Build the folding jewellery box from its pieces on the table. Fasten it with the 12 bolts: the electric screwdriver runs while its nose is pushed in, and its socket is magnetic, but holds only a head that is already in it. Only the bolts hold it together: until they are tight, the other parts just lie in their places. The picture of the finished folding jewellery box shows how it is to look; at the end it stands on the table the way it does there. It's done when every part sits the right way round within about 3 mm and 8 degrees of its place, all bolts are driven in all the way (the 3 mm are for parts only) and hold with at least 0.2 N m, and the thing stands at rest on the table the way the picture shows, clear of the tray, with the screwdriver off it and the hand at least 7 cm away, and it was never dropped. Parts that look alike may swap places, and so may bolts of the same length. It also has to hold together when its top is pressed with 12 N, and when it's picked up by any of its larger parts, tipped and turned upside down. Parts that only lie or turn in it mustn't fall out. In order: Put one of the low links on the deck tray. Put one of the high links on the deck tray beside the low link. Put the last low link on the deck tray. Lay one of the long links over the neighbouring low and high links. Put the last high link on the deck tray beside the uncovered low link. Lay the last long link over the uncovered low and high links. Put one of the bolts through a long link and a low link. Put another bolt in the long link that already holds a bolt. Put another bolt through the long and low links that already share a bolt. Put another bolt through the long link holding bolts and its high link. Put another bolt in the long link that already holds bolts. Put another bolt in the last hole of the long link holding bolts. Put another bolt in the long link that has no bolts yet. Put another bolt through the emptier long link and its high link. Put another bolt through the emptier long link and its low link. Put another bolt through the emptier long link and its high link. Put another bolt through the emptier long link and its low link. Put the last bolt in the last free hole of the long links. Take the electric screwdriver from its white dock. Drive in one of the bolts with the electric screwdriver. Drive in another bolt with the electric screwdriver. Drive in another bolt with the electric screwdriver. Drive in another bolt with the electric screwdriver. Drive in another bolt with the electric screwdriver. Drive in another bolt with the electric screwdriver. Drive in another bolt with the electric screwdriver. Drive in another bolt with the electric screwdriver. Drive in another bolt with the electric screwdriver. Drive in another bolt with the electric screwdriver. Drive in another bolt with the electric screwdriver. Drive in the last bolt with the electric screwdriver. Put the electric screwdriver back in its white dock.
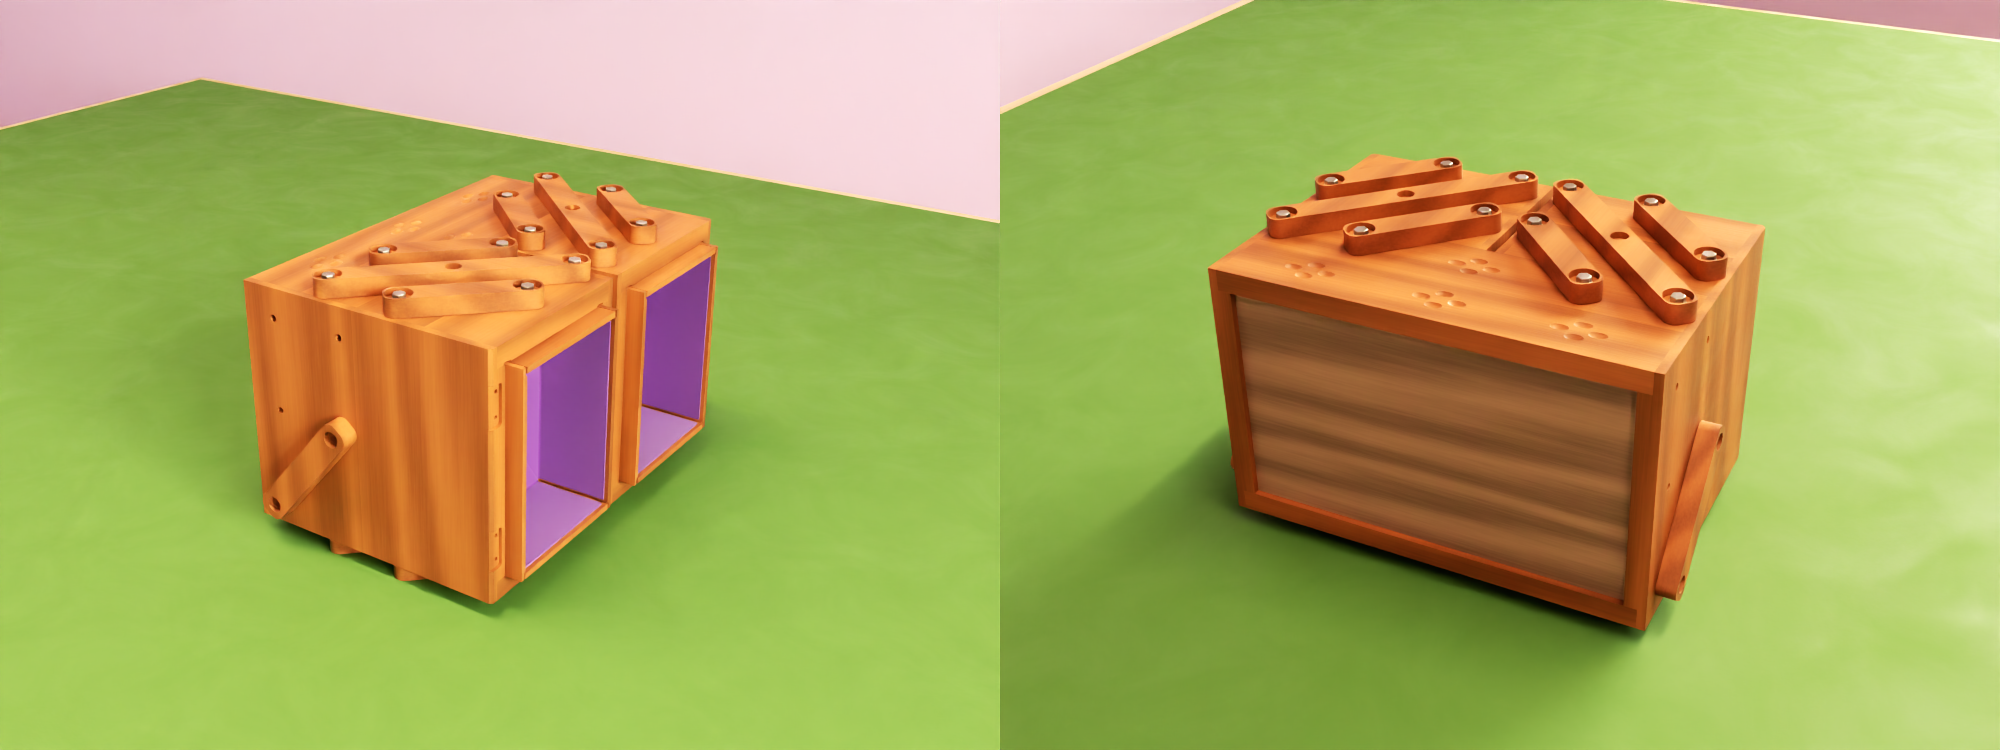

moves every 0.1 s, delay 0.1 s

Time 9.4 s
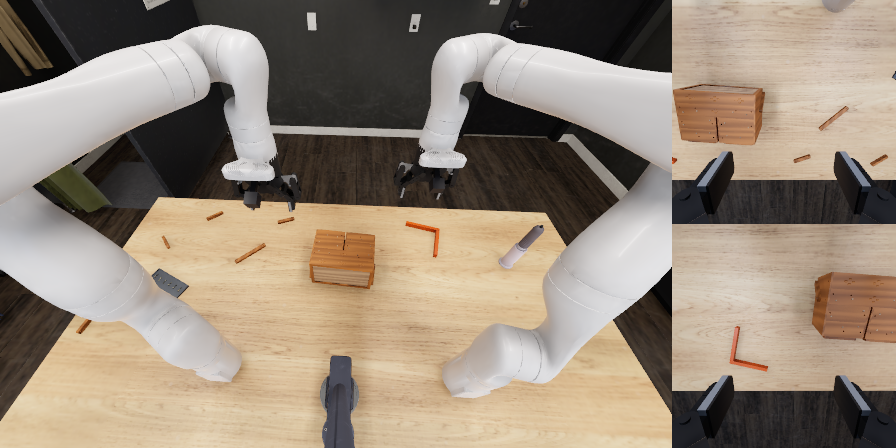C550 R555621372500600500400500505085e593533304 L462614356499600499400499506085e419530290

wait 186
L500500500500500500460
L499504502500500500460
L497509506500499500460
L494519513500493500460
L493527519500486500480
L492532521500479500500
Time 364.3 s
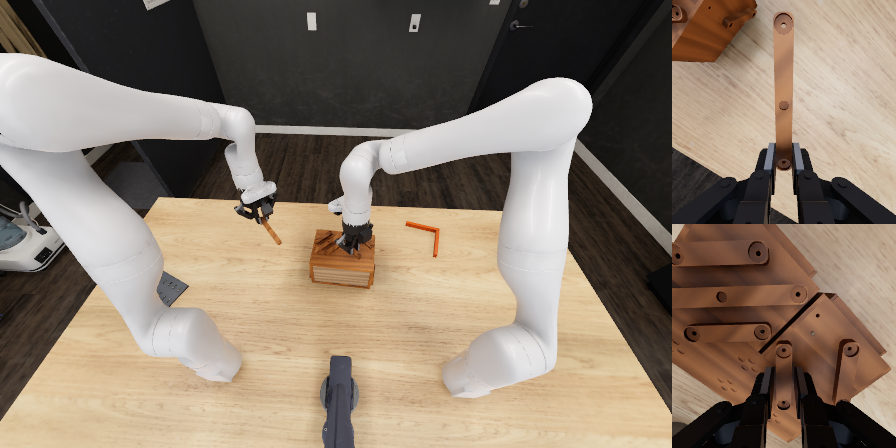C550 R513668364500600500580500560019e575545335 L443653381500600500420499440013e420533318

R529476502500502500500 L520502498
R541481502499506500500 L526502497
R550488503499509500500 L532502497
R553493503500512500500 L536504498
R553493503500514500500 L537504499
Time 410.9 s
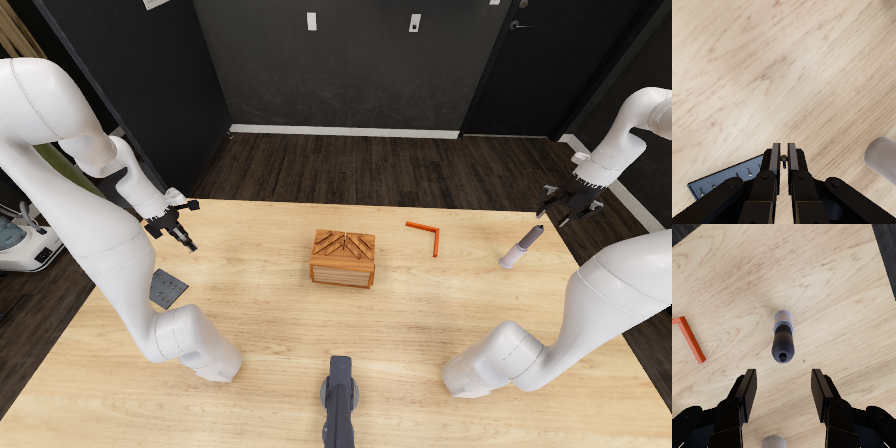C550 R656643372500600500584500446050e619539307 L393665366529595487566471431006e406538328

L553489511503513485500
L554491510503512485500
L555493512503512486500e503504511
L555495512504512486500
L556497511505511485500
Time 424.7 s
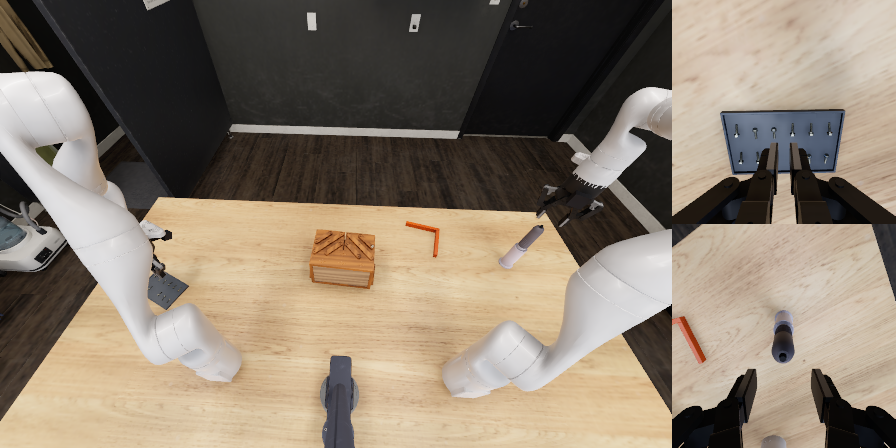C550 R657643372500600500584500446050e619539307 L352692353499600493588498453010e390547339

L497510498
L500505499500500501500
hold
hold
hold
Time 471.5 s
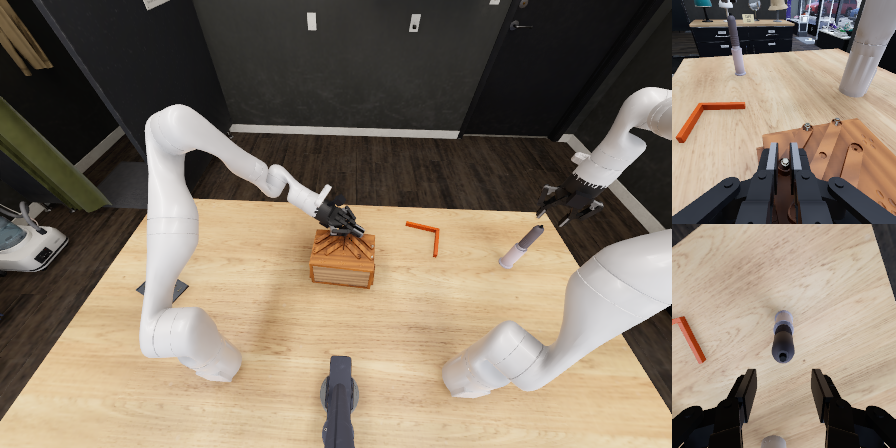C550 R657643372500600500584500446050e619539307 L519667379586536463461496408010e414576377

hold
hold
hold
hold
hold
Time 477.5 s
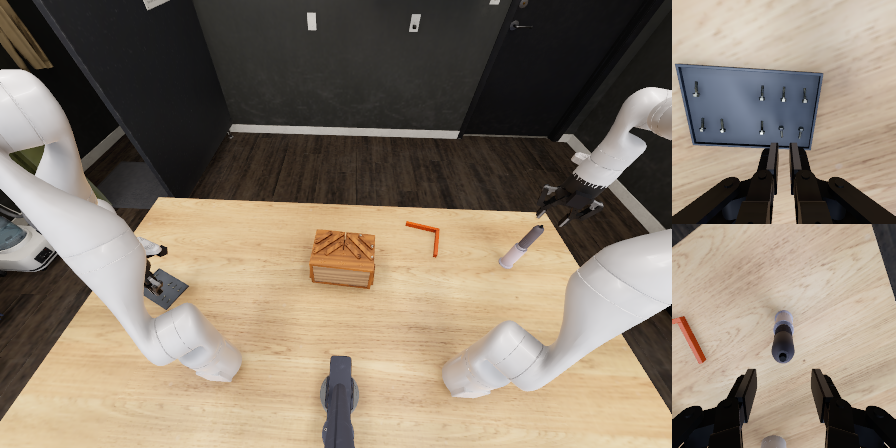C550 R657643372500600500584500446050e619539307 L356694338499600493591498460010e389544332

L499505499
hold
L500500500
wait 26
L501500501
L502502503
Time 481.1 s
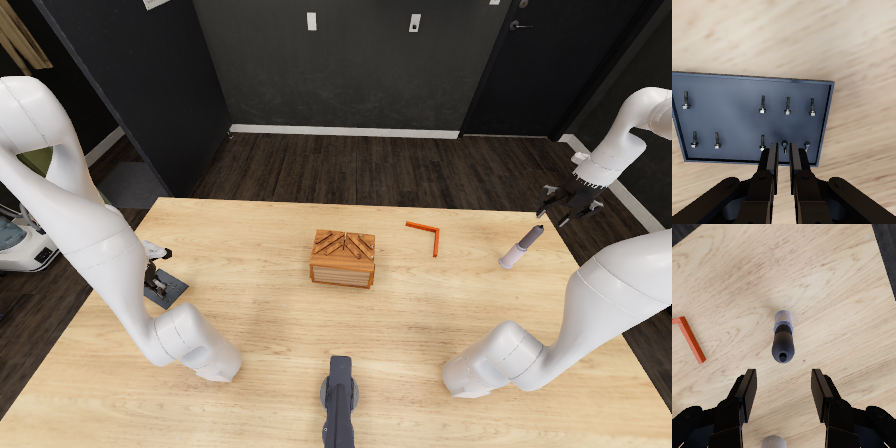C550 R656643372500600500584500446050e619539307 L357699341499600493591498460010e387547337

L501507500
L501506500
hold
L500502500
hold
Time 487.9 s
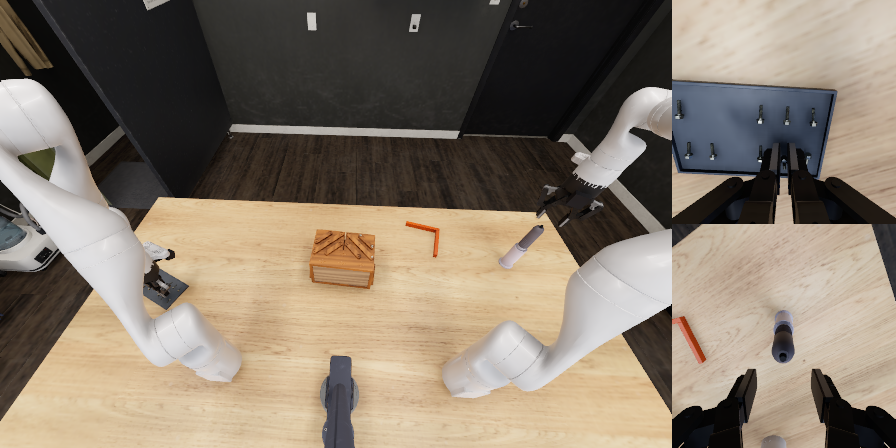C550 R657642372500600500584500446050e619539307 L358698342499600494591499460006e387546335

L521466518498504497500
L529465521497506495500
L533467523497509493500
L533470523497512490500
L534470524497514488500
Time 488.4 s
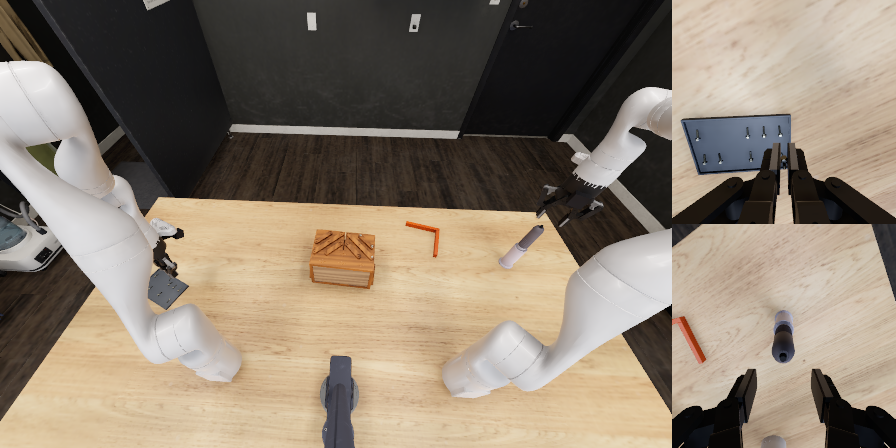C550 R656643372500600500584500446050e619539307 L373681353507599490585489448006e402539329

L536468525497515486500
L539470526497516486500e504501504
L541475525498516485500
L545480522499516484500
L547481519500515484500
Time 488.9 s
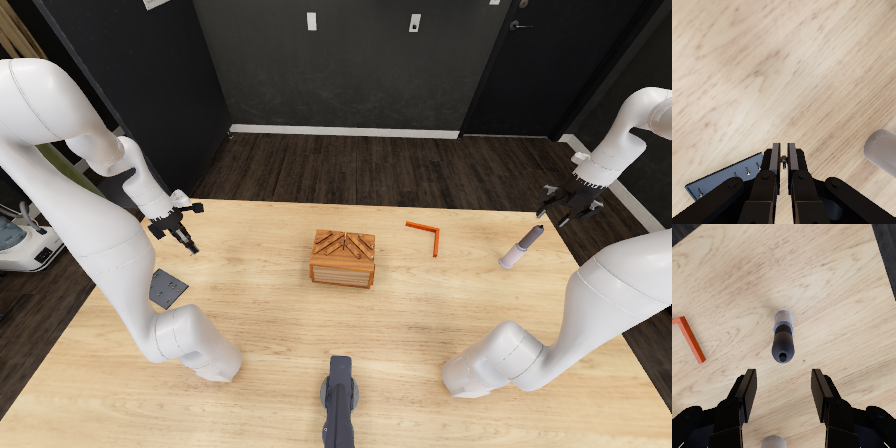C550 R657643372500600500584500446050e619539307 L393666365527595482562469428006e404539330

L551484516500515484500
L554488514501514484500
L555492511502514484500
L554492510503514484500
L554494508503514483500e500507515
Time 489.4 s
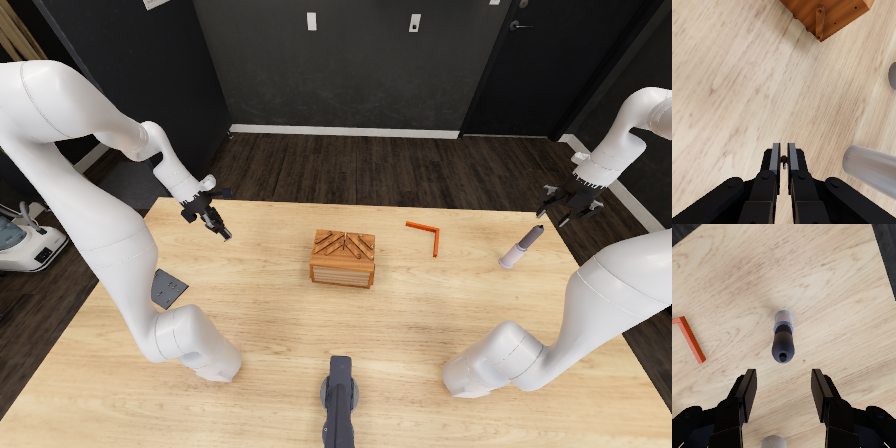C550 R657643372500600500584500446050e619539307 L420660372545585475530459414006e404541335

L555498506504513483500
L556500505505512483500
L556500504505512483500
L556499504506511483500
L556500503506511483500
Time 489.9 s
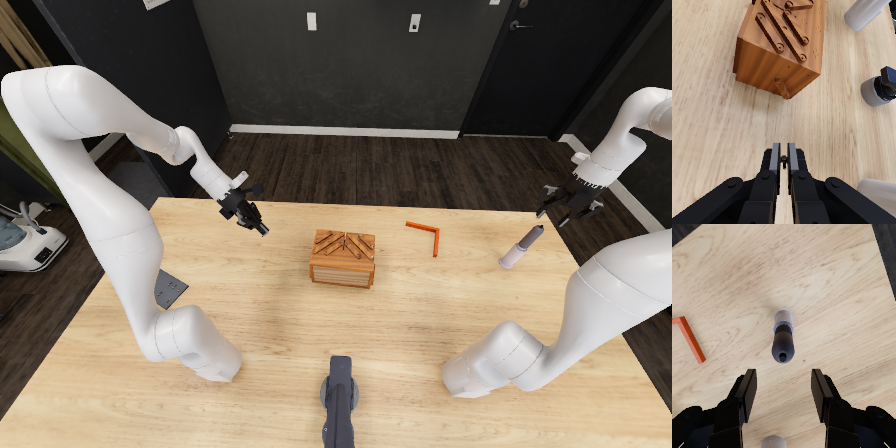C550 R656643372500600500584500446050e619539307 L449659375562572469497462408006e403546344

L556500501506510483500
L557500500507509482500
L556501496508509482500
L555502493509508482500e501516522
L554501489509507482500
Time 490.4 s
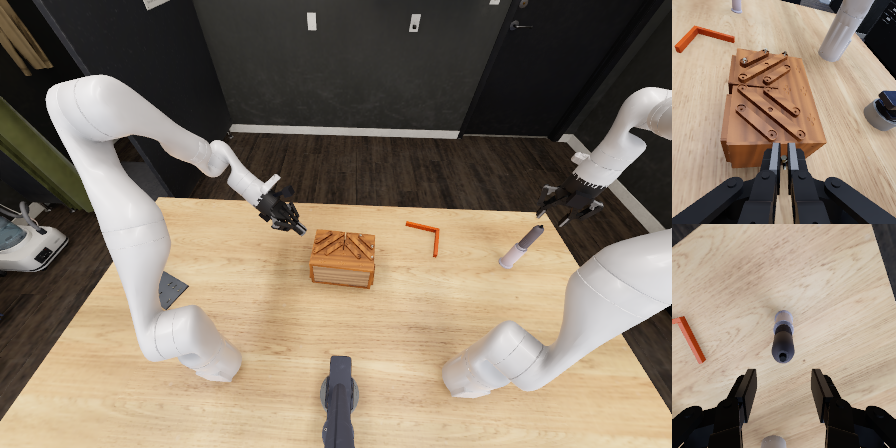C550 R657643372500600500584500446050e619539307 L479659373576554464471479407006e403554355

L553500484509507483500
L552501481508506484500
L553501478507504486500
L550502478506503489500
L544501479504502493500
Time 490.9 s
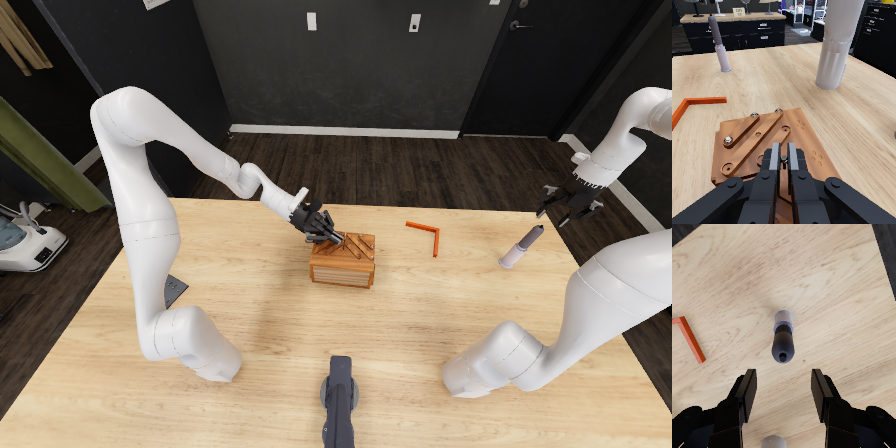C550 R657643372500600500584500446050e619539307 L507660363584538462458502409006e405564366

L533503483502500496500
L523506488
L513509493
L504510497
L500507499
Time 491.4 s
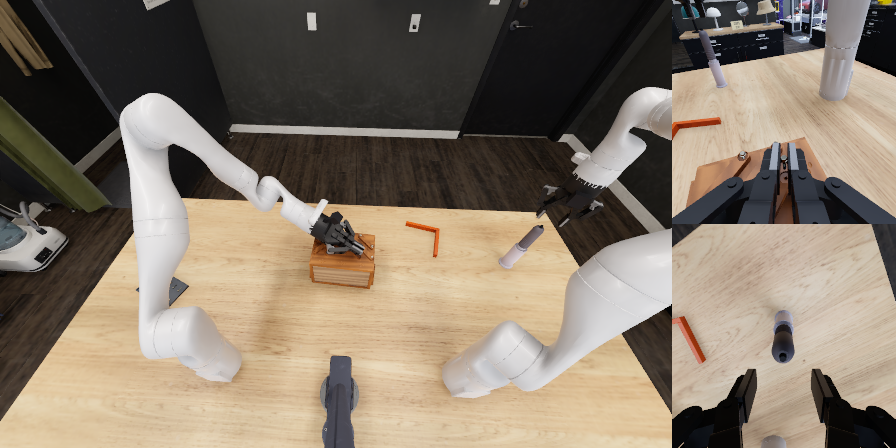C550 R657643372500600500584500446050e619539307 L517663358585536462458505409006e409569371

L499503501
hold
L500500501501500500500
L500500500
hold
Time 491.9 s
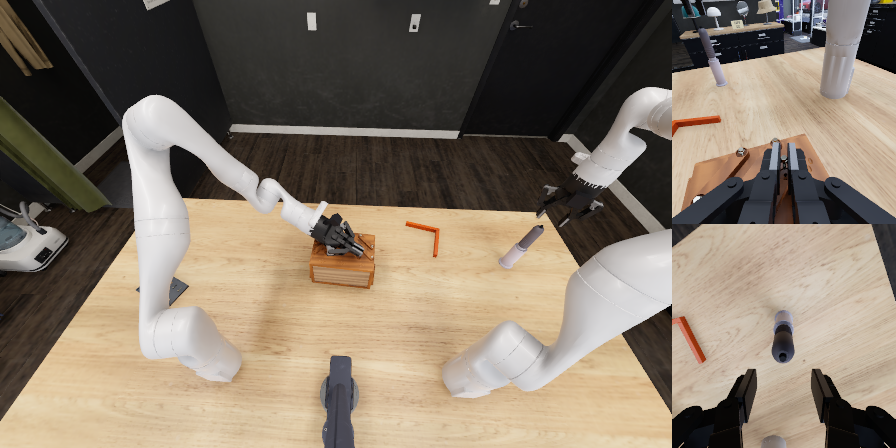C550 R657643372500600500584500446050e619539307 L517664358586536463458505409006e409569372

hold
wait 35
L499502501
L498504502
L498504502
L499503501
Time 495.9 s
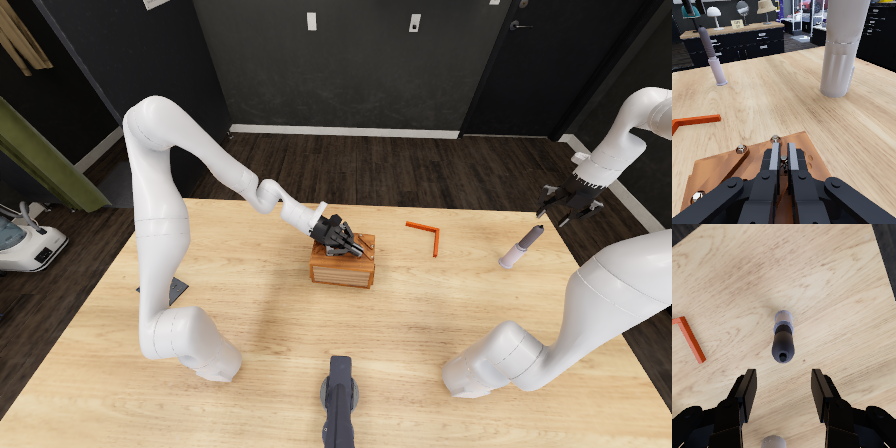C550 R657643372500600500584500446050e619539307 L517665359586536463458505409006e408570372

Le503501501
L500502500
hold
L500502500
hold
L500502499
L500503499
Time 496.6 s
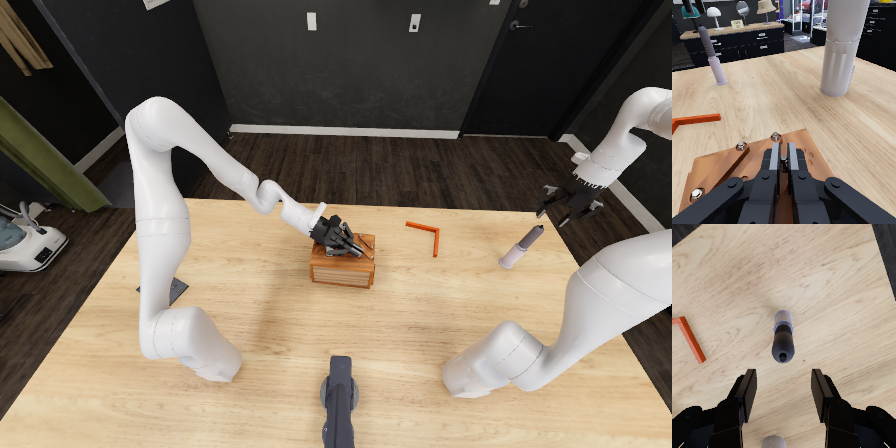C550 R657643372500600500584500446050e619539307 L517666359586535463458506409006e409570373

L500504500
hold
hold
hold
hold
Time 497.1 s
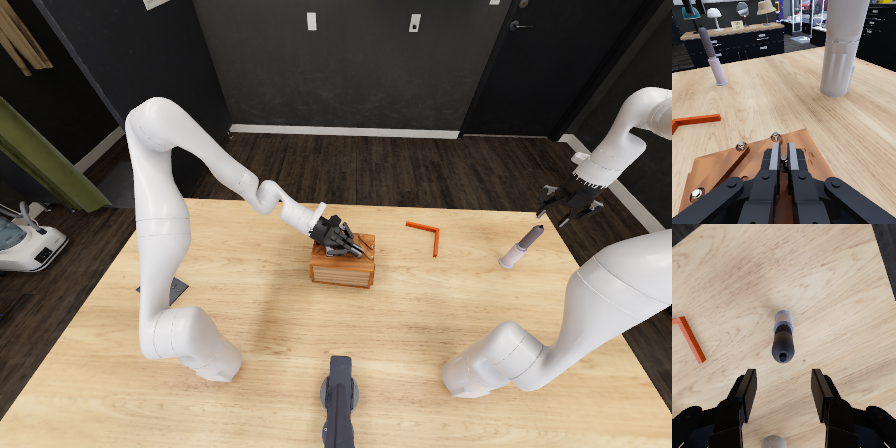C550 R657643372500600500584500446050e619539307 L517666359586535462458506409006e409571373

hold
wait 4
L499502500
L498498500
L498496499
L499497499
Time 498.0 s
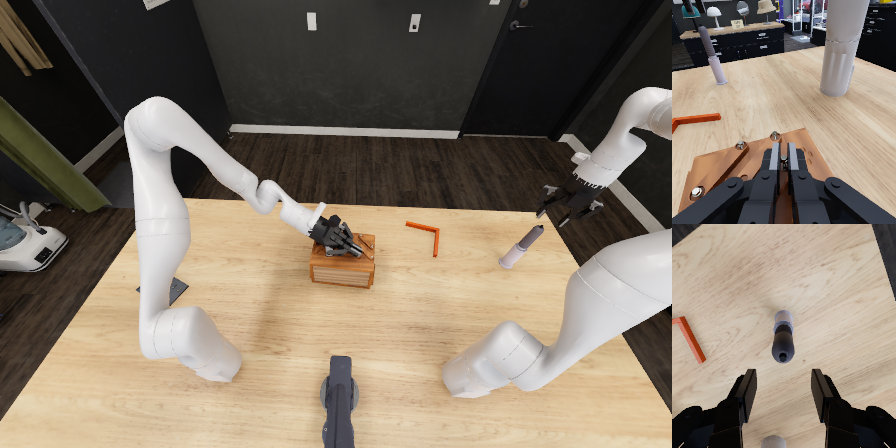C550 R657643372500600500584500446050e619539307 L516665359586536463458505409006e408570372

L500501499
L500503500
L501502501
L502501501
L502501500
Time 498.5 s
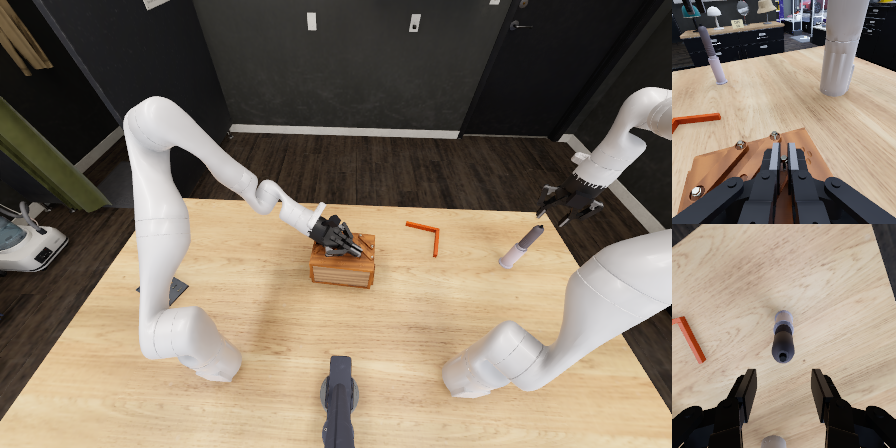C550 R657643372500600500584500446050e619539307 L516666359586536463458505409006e409570373

hold
L499501500
L499502500
L499502500
hold
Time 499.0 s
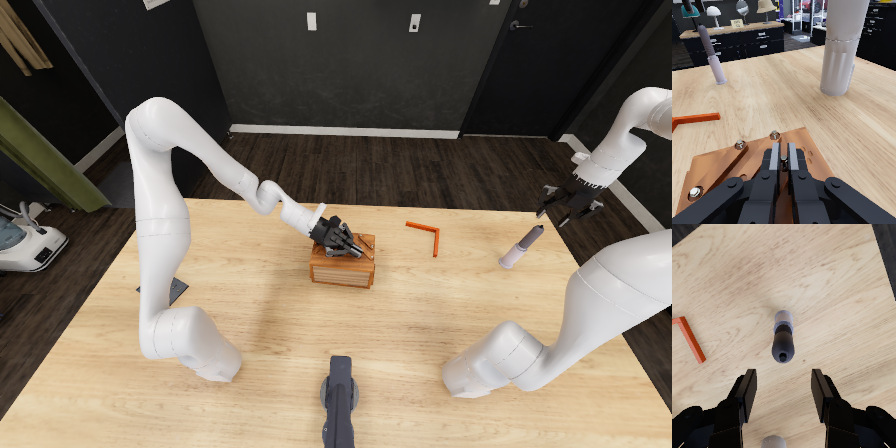C550 R657643372500600500584500446050e619539307 L516666358586536463458505409006e409571373

hold
hold
hold
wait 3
L500501501500500500514
L500501501500500500504
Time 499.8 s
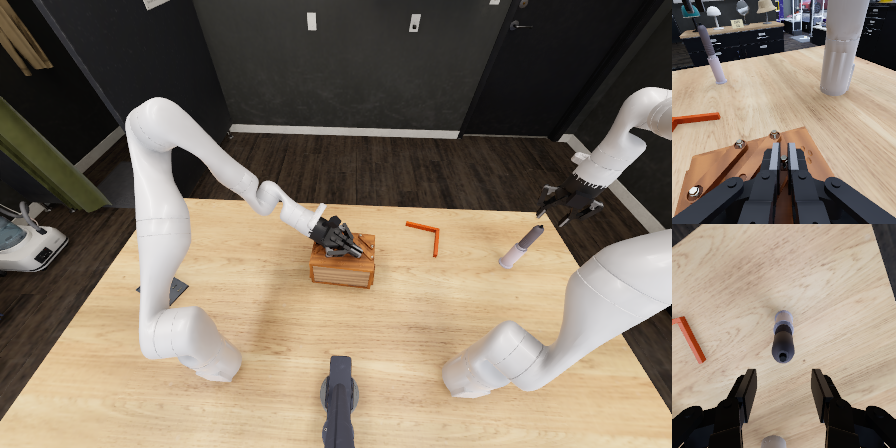C550 R657643372500600500584500446050e619539307 L516666358586536463458505409006e409571373

L499500500
hold
hold
hold
hold
hold
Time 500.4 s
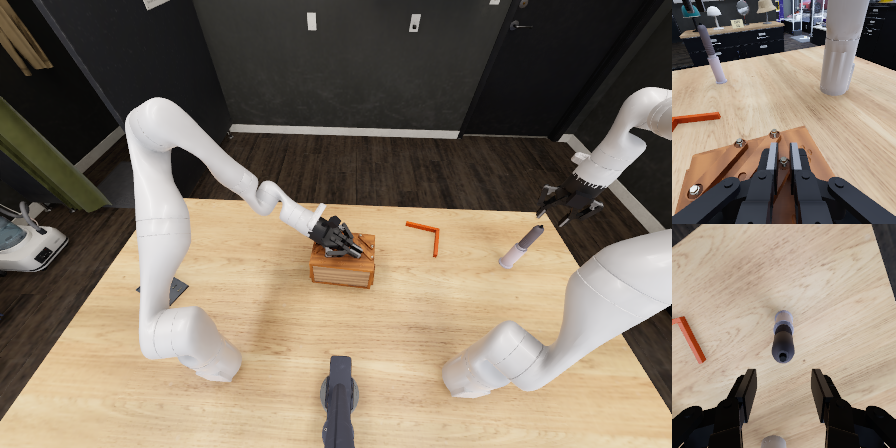C550 R657643372500600500584500446050e619539307 L516666358586536463458505409010e408571373

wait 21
L500499500
L499494500
L495488502
L483484507498499501500
L470483513495498504500
L462487516491496507500
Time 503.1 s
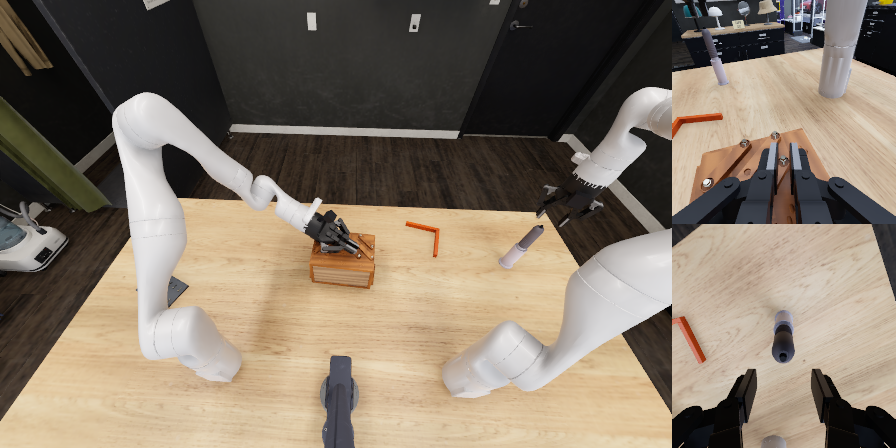C550 R657643372500600500584500446050e619539307 L509660361585537463460502408010e405565367

L461491514488494509500
L464495513485492511500
L470496511484491512500e505484484
L474498509484490513500
L476498508484490514500
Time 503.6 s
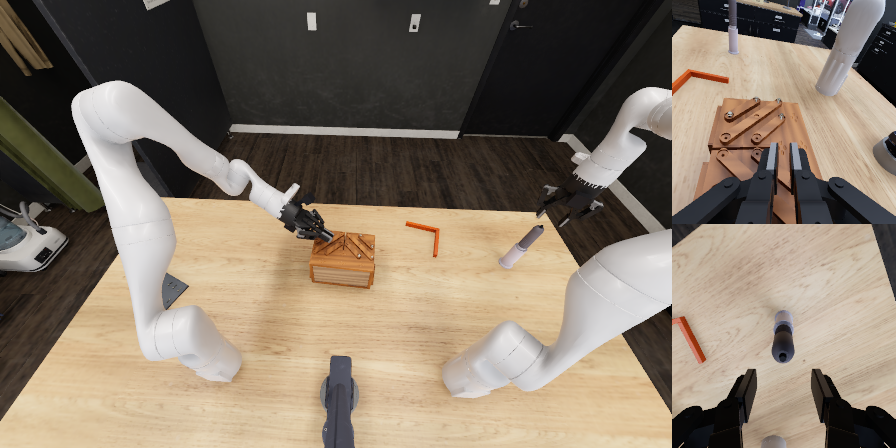C550 R656643372500600500584500446050e619539307 L492657368583544466477471407010e404555357

L476499507483489514500
L476499506483489513500
L475499505484488513500
L474499505484487513500
L473499504484487513500
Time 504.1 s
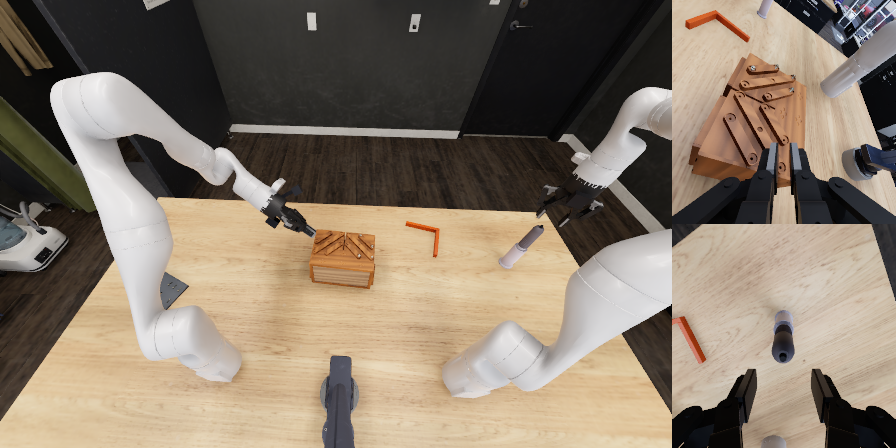C550 R657643372500600500584500446050e619539307 L478656371578554468507442419010e407549350

L473500503484486513500
L473500503485486513500
L473500502485485513500
L473500502485484513500
L473500501484484513500
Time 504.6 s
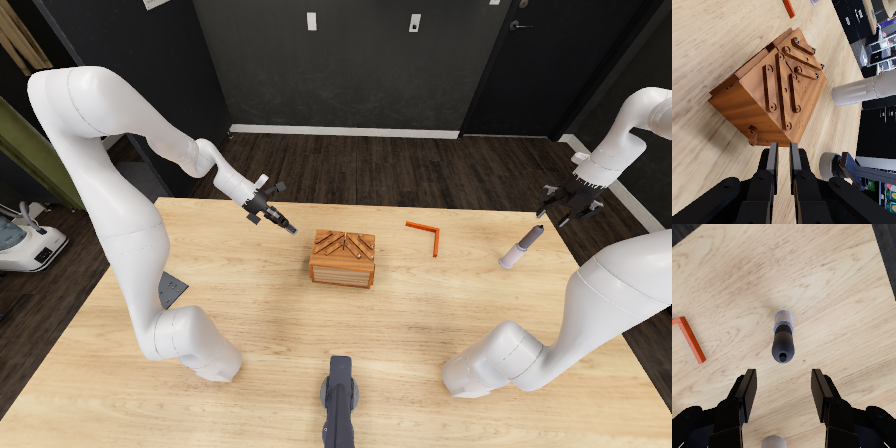C550 R657643372500600500584500446050e619539307 L464656372572563473542428445010e408545344

L472499501484483513500
L471498502485482513500
L471499501486482513500
L470500501486482513500
L470500501486481513500
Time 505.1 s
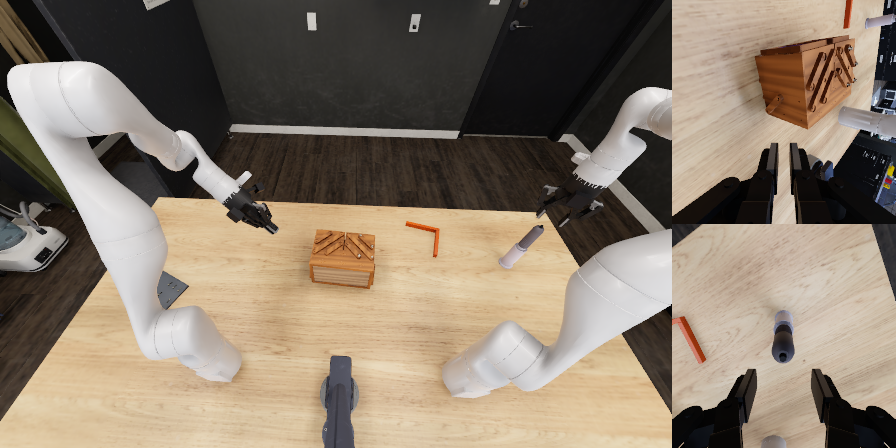C550 R657643372500600500584500446050e619539307 L448656373565572477571431485010e411542338

L470501500486480513500
L471501499487479513500
L470501499487478512500
L469501498487478512500
L469501498488478512500
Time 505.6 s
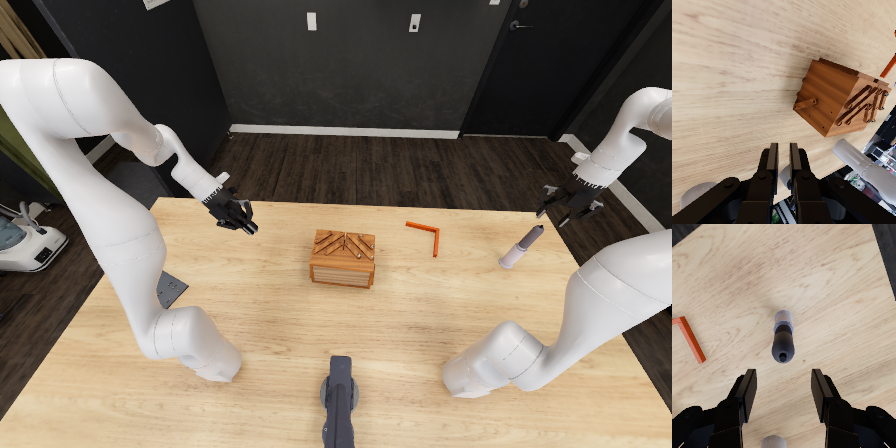C550 R657643372500600500584500446050e619539307 L432656373556581482581451531010e412540334

L471501498489478512500
L471501498489477511500
L470502497489476511500
L469504497490476511500
L470505496491476510500
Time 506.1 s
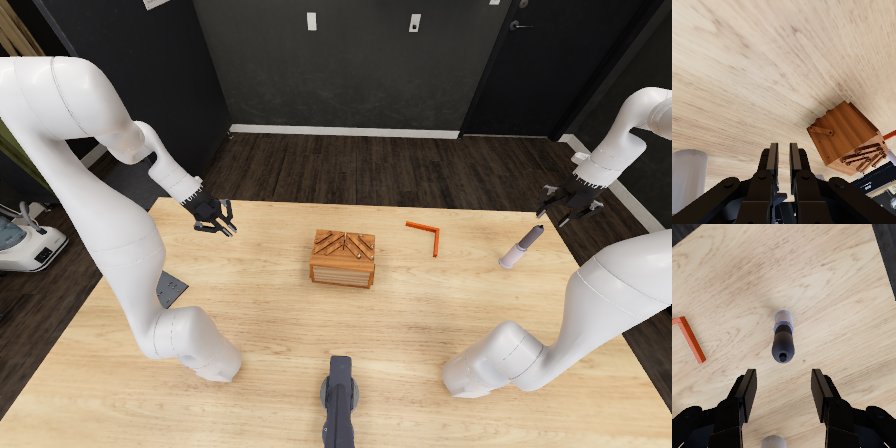C550 R657643372500600500584500446050e619539307 L416657372546588487566477572010e414538331

L470505496491476510500
L469506497492475510500
L470508496493475510500
L470509494493475509500
L472509494493475509500e505501504
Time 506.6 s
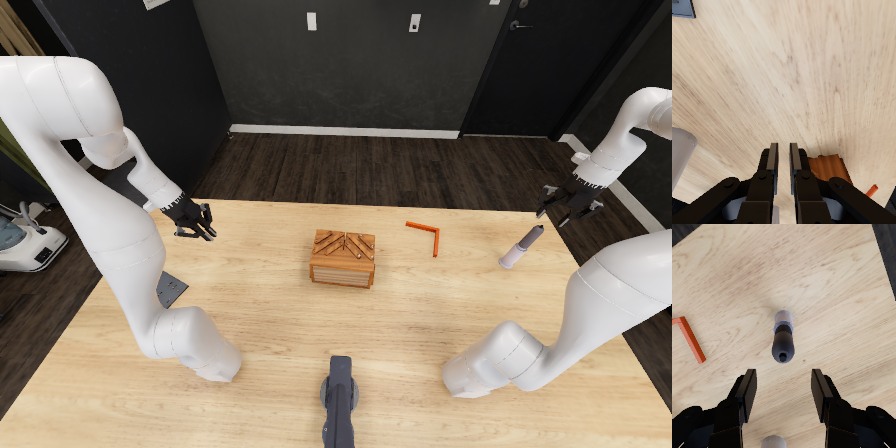C550 R657643372500600500584500446050e619539307 L400661369535593492528497596010e414538331

L472511495494474509500
L474513495495474509500
L474515494495473508500
L475516493496473508500
L476516491497473508500
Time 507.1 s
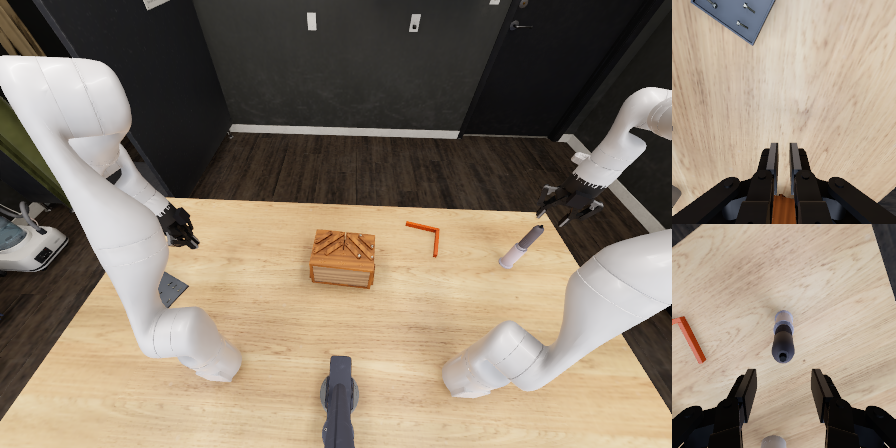C550 R657643372500600500584500446050e619539307 L385668366523597498478508597010e415539334

L478516490497474508500
L478517490498473507500
L478519489499473507500
L476520488500473506500
L475521487500473506500
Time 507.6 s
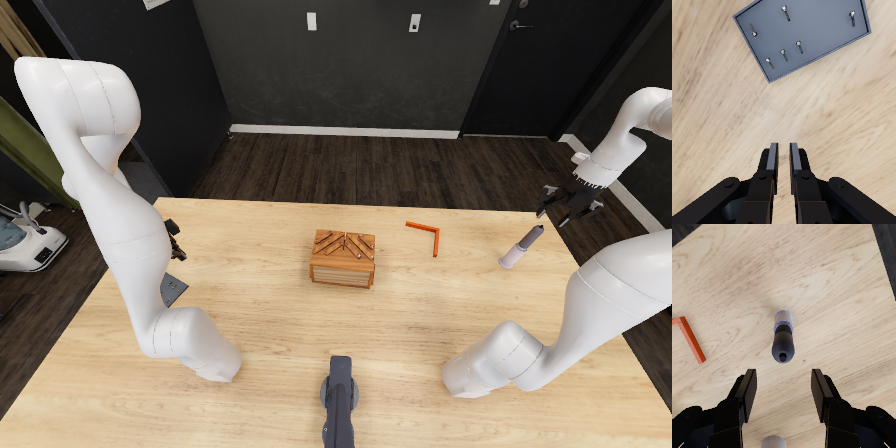C550 R657643372500600500584500446050e619539307 L373678361511599503434505574010e414542339

L471525485500474506500
L469529484501478505500
L472528486501485503500
L478523490501492502500
L486517494
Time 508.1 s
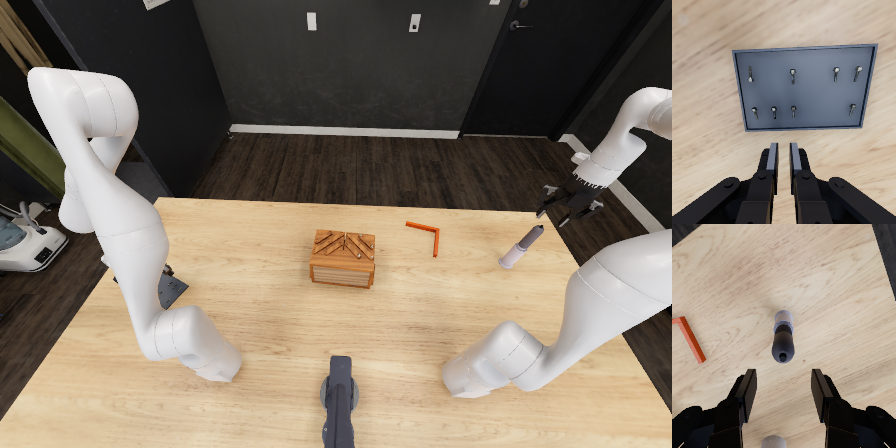C550 R657643372500600500584500446050e619539307 L359692354503600506412500548010e403549348

L493513496
hold
L500502499500500500500
hold
hold
hold
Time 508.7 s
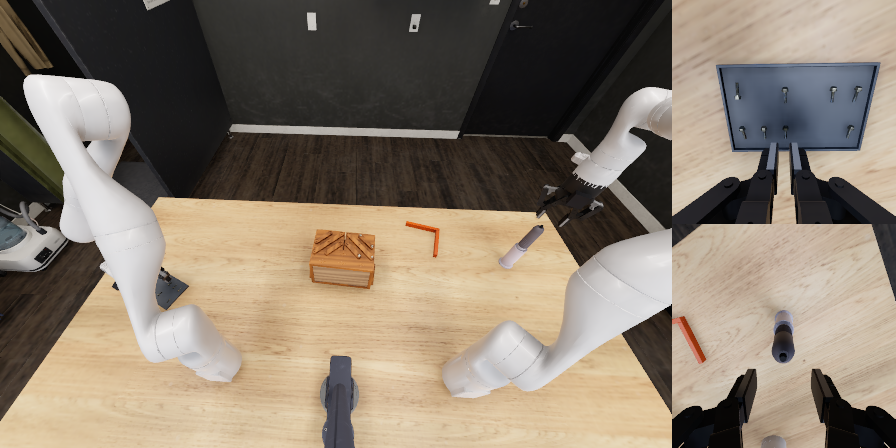C550 R657643372500600500584500446050e619539307 L357695353503600506412500547010e399551350

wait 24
L498502498
L496505495500499500500
L494509492
L495511492500499500500
L496511494
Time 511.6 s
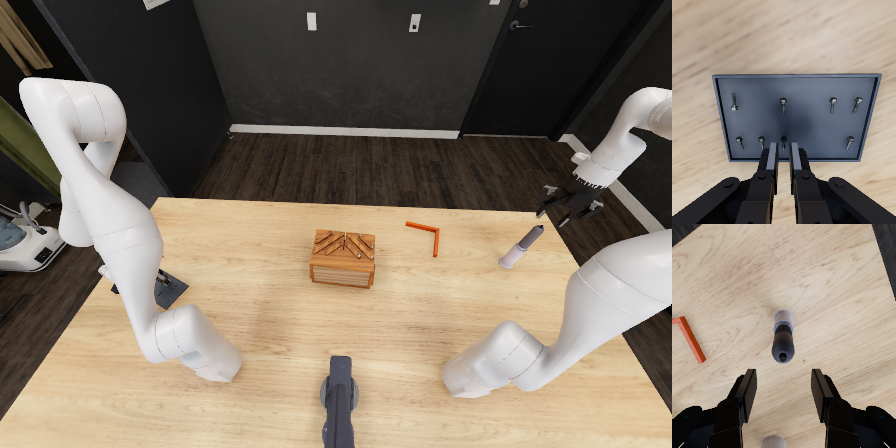C550 R657643372500600500584500446050e619539307 L355698350503600506411500546010e395553351

L498508497500499500500
L500507499
L500506500
L500505500
L500503501
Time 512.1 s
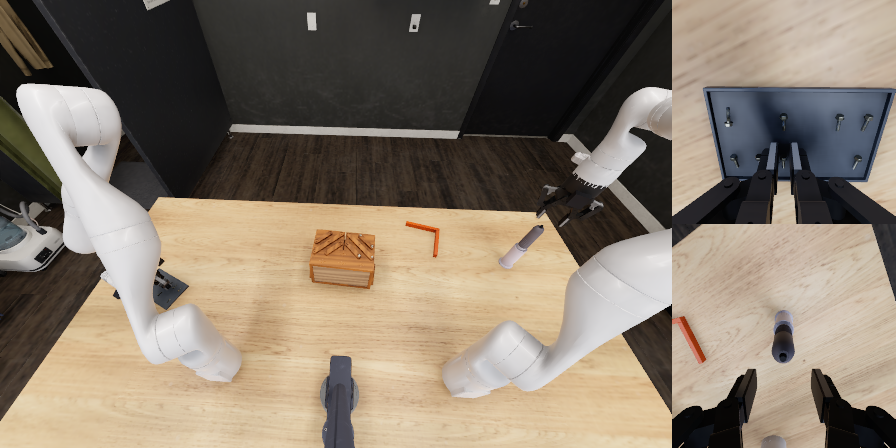C550 R657643372500600500584500446050e619539307 L355702349503600506411500546010e391555352

L500503500
L500503500500500500495
L500503500500500500495
L500503500500500500495
hold
hold
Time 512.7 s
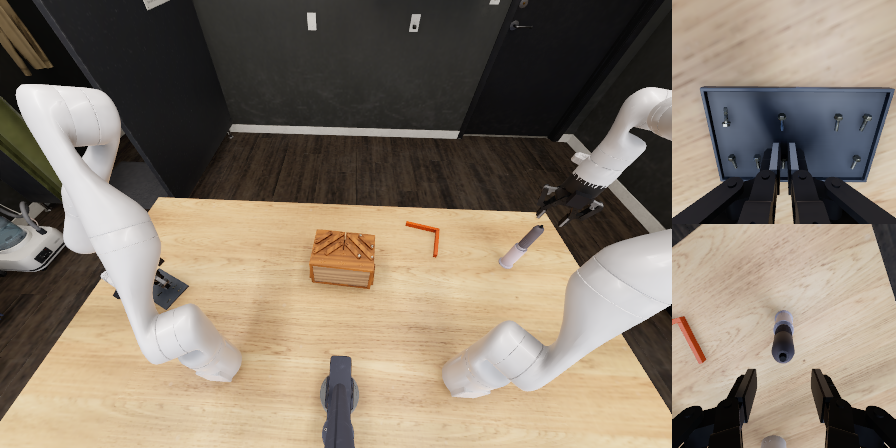C550 R656643372500600500584500446050e619539307 L354702349502600506411499546006e391555352

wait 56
L501500500
L501494500
L505484502500501500500
L513472508501504499500
L523466513500509498500
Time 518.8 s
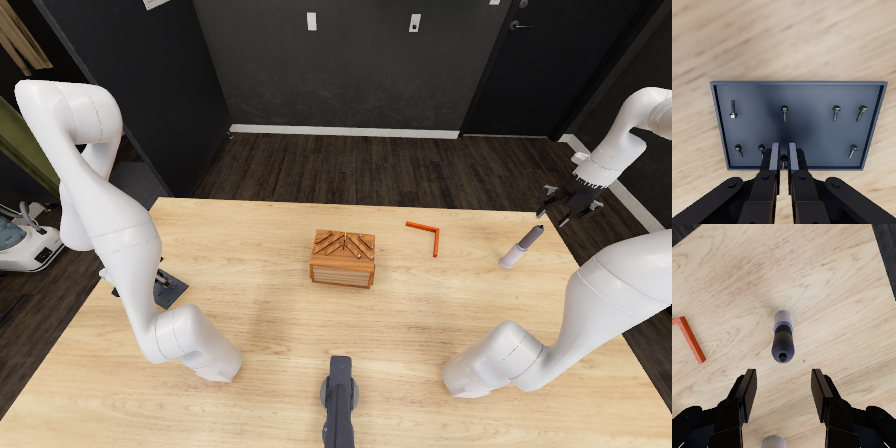C550 R657642372500600500584500446050e619539307 L357696351503600507412500548006e397550348

L530465517500517497500
L533468518501524495500
L529471516502527494500
L525474514502528493500
L524476513503528493500
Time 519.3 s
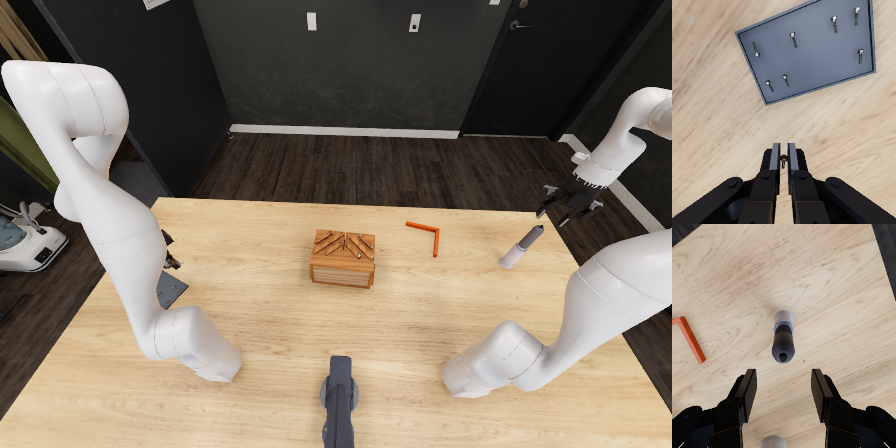C550 R657643372500600500584500446050e619539307 L372679359514599506438504579006e410541337

L524478512504528493500
L525480511505528493500
L526482511506528493500
L528484511507528493500
L528485511507527493500
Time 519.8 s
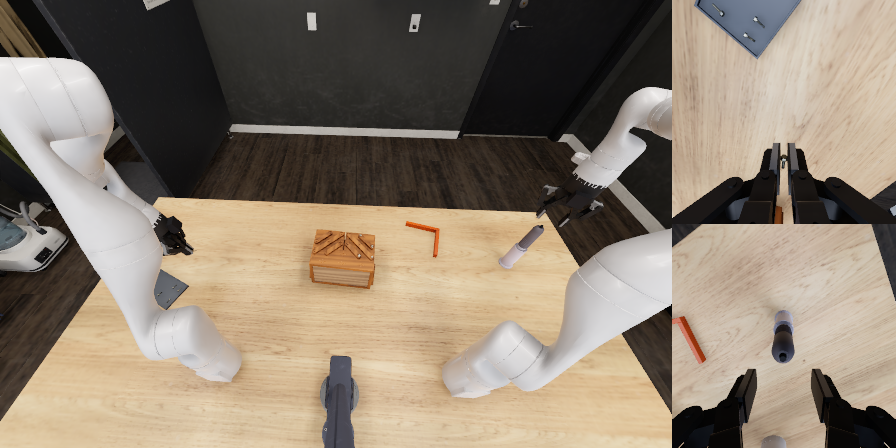C550 R657643372500600500584500446050e619539307 L386669365528596505486499599006e410538330

L530487511508526493500e501499497
L531489510509526492500
L533491508510526492500
L533492507511526493500
L534492508511525493500
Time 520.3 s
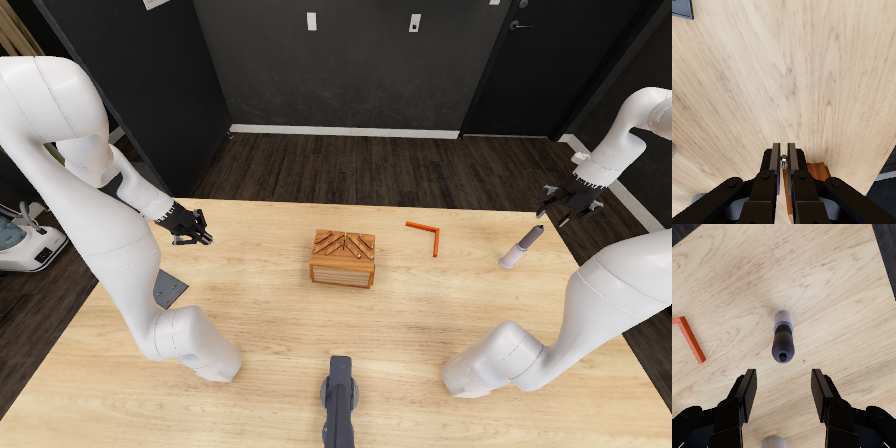C550 R657643372500600500584500446050e619539307 L403663370542591503533482593006e411537328

L533493509512525492500
L531494509513524492500
L531496508513523492500
L531497508513523492500
L531498508514523492500
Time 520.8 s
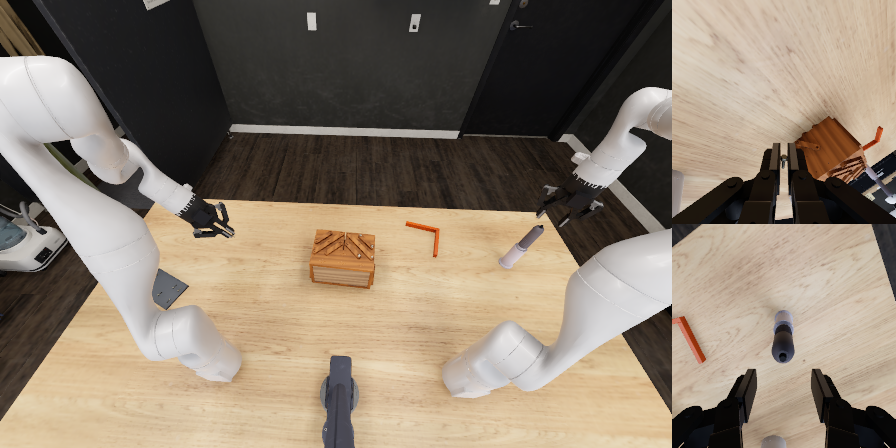C550 R657643372500600500584500446050e619539307 L420660374555584501565457563006e409538329

L531497507515522493500
L531498506515521493500
L531500506515520492500
L530501506515519492500
L530500505516518493500
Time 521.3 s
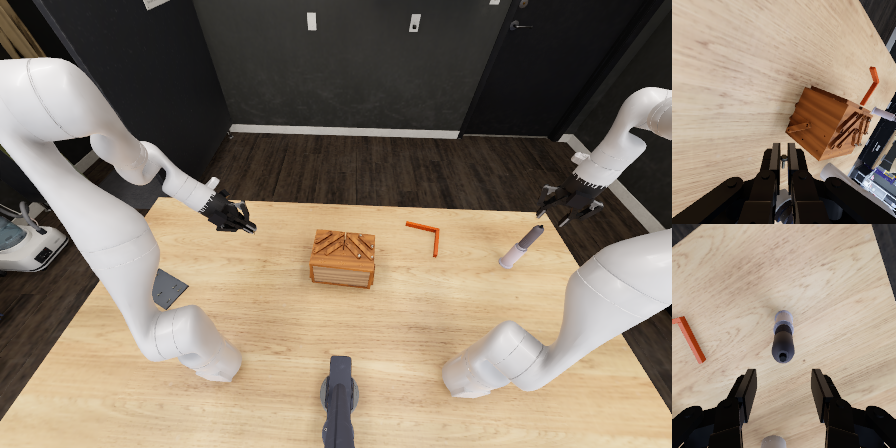C550 R657643372500600500584500446050e619539307 L436660377566575499574436520006e407539332

L530500505516518493500
L531500506516518492500
L530500506517517492500
L529500505517516493500
L528499504517515493500
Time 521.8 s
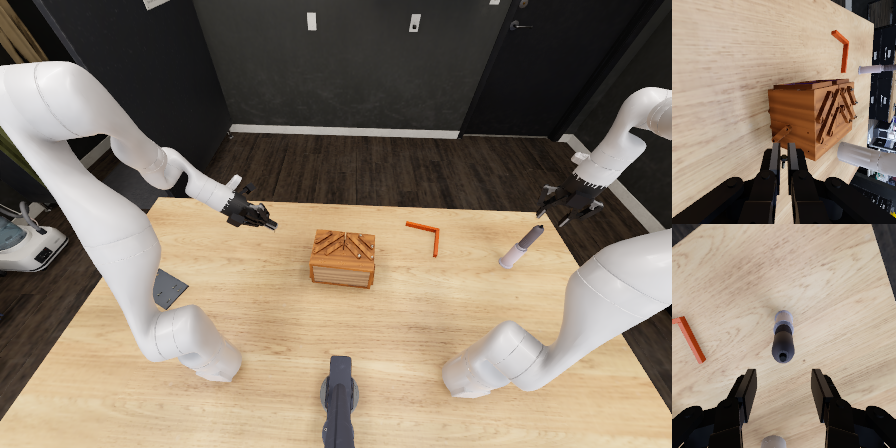C550 R657643372500600500584500446050e619539307 L452659380574567498564428475006e405542337

L527499503517515493500
L525498503517514493500
L525499503517514493500
L526500503517513493500
L527500502518513492500e498508513
